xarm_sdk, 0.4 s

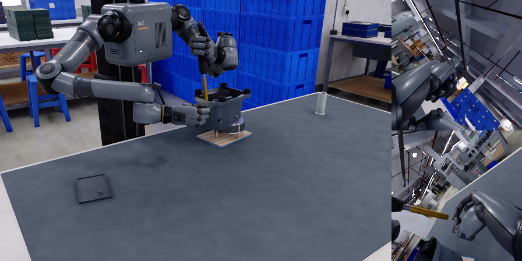R 553 -181 203, 14 99 -6, 99 -15 -9, 0, tips 17 39 107, 24 51 109, 6 44 68, -13 41 60. L 457 -195 423, -67 -71 20, -73 60 -33, 0, tips 68 -95 79, 24 -33 67, 6 -30 61, -12 -29 54. Base. Camera 1235 -1138 613, -56 73 -39, 79 61 0
right.set_servo_cartesian([552.9, -180.8, 203.1, -125.9, -83.9, 27.5])
right.set_gripper_position(0)
right.move_thumb(16.7, 39.2, 107.1)
right.move_index(24.3, 51.3, 108.8)
right.move_middle(5.6, 43.9, 67.9)
right.move_ring(-13.3, 41.3, 60.1)
left.set_servo_cartesian([457.5, -194.6, 422.8, -58.8, -67.5, 107.4])
left.set_gripper_position(0)
left.move_thumb(68.0, -94.9, 79.1)
left.move_index(23.8, -32.7, 67.0)
left.move_middle(5.6, -30.3, 60.6)
left.move_ring(-12.3, -28.7, 54.5)
base.move(0.0, 0.0, 0.0)

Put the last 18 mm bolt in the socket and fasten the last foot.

right.set_servo_cartesian([548.6, -177.7, 212.5, -120.3, -81.5, 21.0])
right.move_thumb(17.8, 41.2, 106.8)
right.move_index(24.4, 47.7, 106.5)
right.move_middle(5.6, 43.9, 67.8)
right.move_ring(-13.2, 41.3, 60.0)
left.set_servo_cartesian([457.1, -194.6, 423.3, -59.6, -67.6, 108.1])
left.move_thumb(67.0, -95.0, 78.9)
left.move_index(23.8, -35.1, 63.0)
left.move_middle(5.6, -33.5, 58.3)
left.move_ring(-12.3, -30.9, 50.6)
base.move(0.0, -0.1, 0.0)
